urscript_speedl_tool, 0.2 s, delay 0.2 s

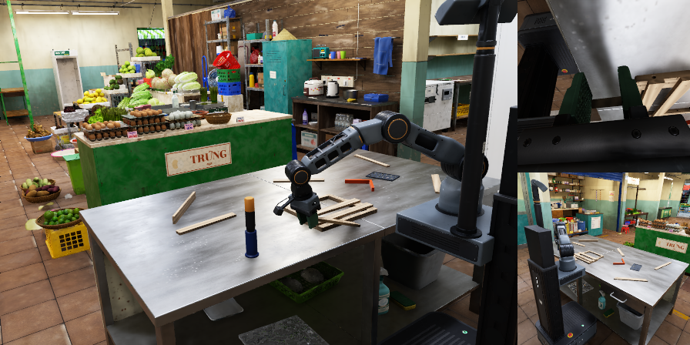R 148 557 1298, 20 97 16, -61 -1 79, 34. Base. Camera 1415, -1 28 96, 100 4 0

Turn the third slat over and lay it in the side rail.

speedl(in_tool([0.033, -0.002, 0.120, -0.01, 0.39, -0.02]), a=5)
rq_move(252)
set_base([0.000, 0.000, 0.00])
